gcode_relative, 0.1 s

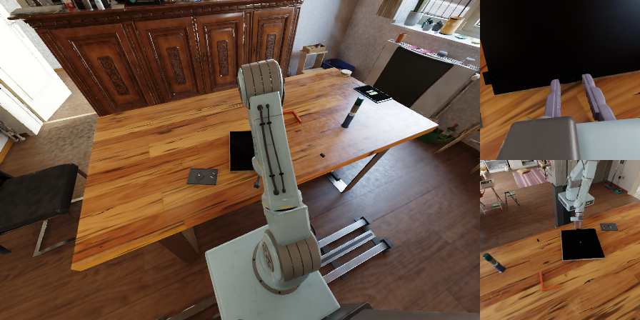R 467 -135 51, 54 -20 -82, -35 -94 0, 32. Base. Camera 11 155 737, 59 -25 -77, -39 -92 0

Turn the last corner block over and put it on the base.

G91 G1 X0.0 Y0.2 Z0.6
